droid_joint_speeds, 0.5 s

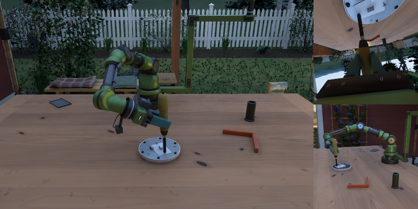R joints 24 65 31 49 -8 117 -151, 521 66 151, -24 86 -45, -97 -25 2, 32. Camera 1311 31 539, -92 1 -38, 1 100 0

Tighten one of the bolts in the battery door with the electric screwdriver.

[0.02, -0.09, 0.00, 0.15, 0.05, -0.15, 0.00, 1.00]
